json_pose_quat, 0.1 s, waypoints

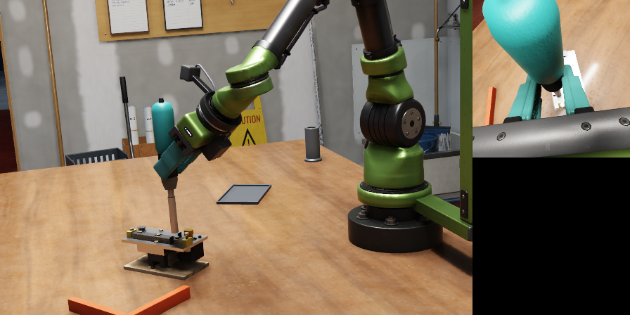R 404 23 189, 50 -57 -66, -74 -67 1, 30. Camera 561 1185 455, -22 -95 -22, -97 24 -7
{"arm": {"position": [0.404, 0.023, 0.189], "rotation": [0.173, 0.832, -0.369, 0.377], "gripper": 0.030}}

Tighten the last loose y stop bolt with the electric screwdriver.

{"arm": {"position": [0.400, 0.026, 0.198], "rotation": [0.170, 0.830, -0.370, 0.381], "gripper": 0.000}}
